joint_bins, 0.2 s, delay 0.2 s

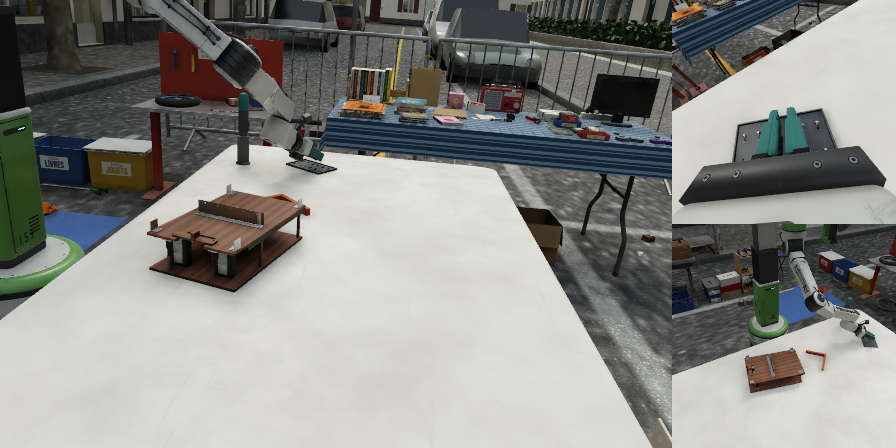R joints 11 58 -115 82 160 26 91, 784 398 801, 49 73 -47, 83 -56 0, 11. Torso joints 532. Base. Camera 1059 -1394 1266, -10 93 -36, 99 13 7

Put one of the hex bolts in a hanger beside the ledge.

127 125 129 125 125 126 128 29 128 128 128 128
